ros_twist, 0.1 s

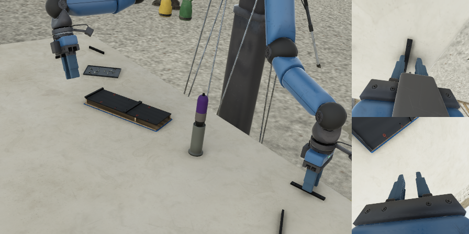R 663 -52 155, 0 45 -89, 0 89 45, 30. L 266 657 22, -1 1 -100, -97 -23 1, 30. Base. Camera 1216 1148 735, -57 -67 -48, -79 60 9

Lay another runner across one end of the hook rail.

right_twist: {linear: {x: 0.000, y: 0.000, z: 0.000}, angular: {x: 0.00, y: 0.00, z: 0.00}}
right_gripper: {position: 0.030}
left_twist: {linear: {x: 0.024, y: 0.009, z: -0.019}, angular: {x: 0.00, y: 0.00, z: 0.00}}
left_gripper: {position: 0.030}
cmd_vel: {linear: {x: 0.000, y: 0.000}, angular: {z: 0.00}}
